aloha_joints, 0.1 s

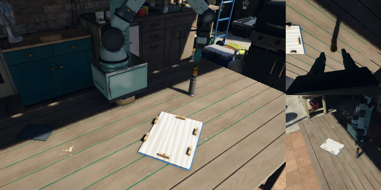R joints -66 31 -7 103 6 50 13, 219 380 254, -5 -5 -100, -69 73 0, 52. Camera 930 -479 697, -69 47 -55, 56 83 1
[-1.160, 0.544, -0.120, 1.794, 0.110, 0.881, 0.226, 0.55]

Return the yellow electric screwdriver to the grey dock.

done
